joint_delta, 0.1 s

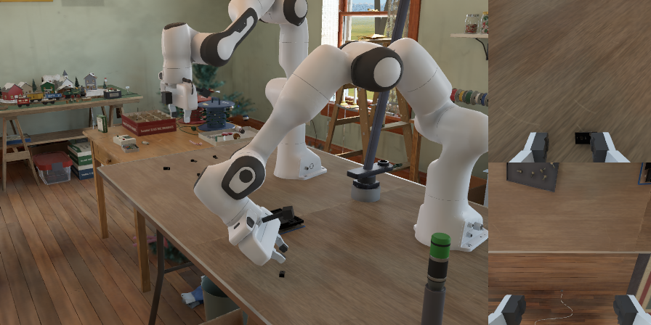R joints 6 -2 5 122 0 60 11, 585 -258 325, 0 0 -100, 0 100 0, 80. L joints 14 43 5 99 -19 83 -15, 552 253 53, -55 47 -69, 69 73 -5, 38. Camera 1202 1146 635, -50 -82 -30, -85 52 -2

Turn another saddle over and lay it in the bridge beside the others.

L508545483445489535515501
